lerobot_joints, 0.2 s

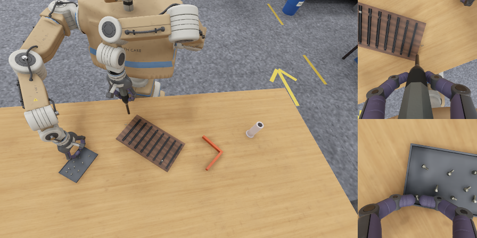R joints 91 7 -108 48 -71 17 145, 499 -168 762, -3 13 -99, 98 -21 -5, 5, tips 0 -12 130, 0 10 130. L joints 135 -5 -104 95 -68 44 -84, 311 26 992, -6 2 -100, -11 -99 -1, 23, tips 0 19 146, 0 -20 146. Torso joints 418. Base. Camera 748 228 1637, -50 5 -86, -11 99 12
{"right_j1.pos": 90.6, "right_j2.pos": 7.5, "right_j3.pos": -107.8, "right_j4.pos": 47.7, "right_j5.pos": -70.7, "right_j6.pos": 17.0, "right_j7.pos": 145.3, "right_grip.pos": 4, "right_thumb_x.pos": 0.0, "right_thumb_y.pos": -11.6, "right_thumb_z.pos": 130.2, "right_index_x.pos": 0.0, "right_index_y.pos": 10.4, "right_index_z.pos": 130.4, "left_j1.pos": 135.3, "left_j2.pos": -5.3, "left_j3.pos": -103.8, "left_j4.pos": 94.6, "left_j5.pos": -68.1, "left_j6.pos": 43.9, "left_j7.pos": -84.0, "left_grip.pos": 18, "left_thumb_x.pos": 0.0, "left_thumb_y.pos": 18.9, "left_thumb_z.pos": 145.5, "left_index_x.pos": 0.0, "left_index_y.pos": -20.3, "left_index_z.pos": 146.0, "t1.pos": 418.3, "forward.pos": 0.0, "left.pos": 0.0, "turn_left.pos": 0.0}

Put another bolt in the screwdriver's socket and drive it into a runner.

{"right_j1.pos": 90.5, "right_j2.pos": 7.7, "right_j3.pos": -107.7, "right_j4.pos": 48.0, "right_j5.pos": -70.6, "right_j6.pos": 16.8, "right_j7.pos": 145.5, "right_grip.pos": 6, "right_thumb_x.pos": 0.0, "right_thumb_y.pos": -11.4, "right_thumb_z.pos": 130.4, "right_index_x.pos": 0.0, "right_index_y.pos": 12.3, "right_index_z.pos": 131.9, "left_j1.pos": 135.4, "left_j2.pos": -5.3, "left_j3.pos": -103.8, "left_j4.pos": 94.5, "left_j5.pos": -68.1, "left_j6.pos": 44.0, "left_j7.pos": -84.1, "left_grip.pos": 6, "left_thumb_x.pos": 0.0, "left_thumb_y.pos": -4.0, "left_thumb_z.pos": 135.5, "left_index_x.pos": 0.0, "left_index_y.pos": 13.7, "left_index_z.pos": 129.0, "t1.pos": 418.3, "forward.pos": 0.0, "left.pos": -0.2, "turn_left.pos": 0.0}
